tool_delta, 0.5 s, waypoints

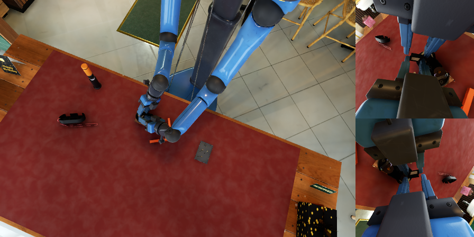R -112 1006 360, -41 86 -32, -73 -51 -45, 34. L -111 1031 328, -68 52 51, 73 52 45, 27. Base. Camera 1154, 7 95 31, 100 -7 0

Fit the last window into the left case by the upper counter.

R500500500500500500466 L500500500500500500511 B500500500
